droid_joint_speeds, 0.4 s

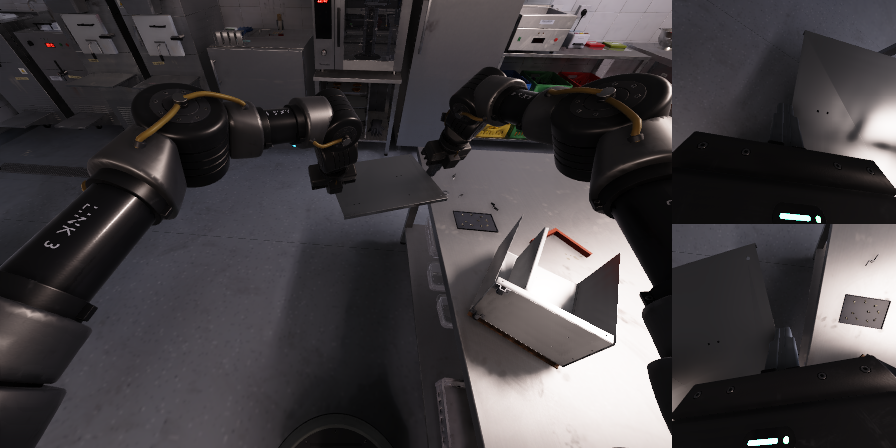R joints 101 16 -127 45 -52 23 -64, 773 -293 1028, 34 7 -94, 23 -97 2, 0. L joints 98 -6 -108 60 -70 -13 -9, 697 12 1027, 50 7 -87, 22 -97 5, 0. Torso joints 789. Base. Camera 130 -1 1485, 68 0 -73, -1 -100 0

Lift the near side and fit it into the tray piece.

[0.00, 0.00, 0.00, -0.01, 0.00, 0.01, 0.00, 1.00, 0.00, -0.02, 0.00, -0.01, -0.01, -0.01, 0.02, 1.00, 0.000, 0.281, 0.003, 0.044]
